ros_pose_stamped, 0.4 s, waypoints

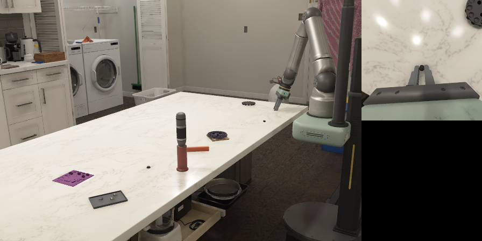R 377 -219 15, 29 18 -94, 54 -84 0, 13. Base. Camera -461 1952 604, 56 -78 -28, -82 -57 -3
pose: {position: {x: 0.3766, y: -0.2191, z: 0.0147}, orientation: {x: -0.945, y: -0.278, z: -0.167, w: 0.048}}
gripper: {position: 0.0131}
base: {forward: 0.0000, left: 0.0000, turn_left: 0.000}

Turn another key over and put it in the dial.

pose: {position: {x: 0.3768, y: -0.2187, z: 0.0214}, orientation: {x: -0.945, y: -0.278, z: -0.167, w: 0.049}}
gripper: {position: 0.0102}
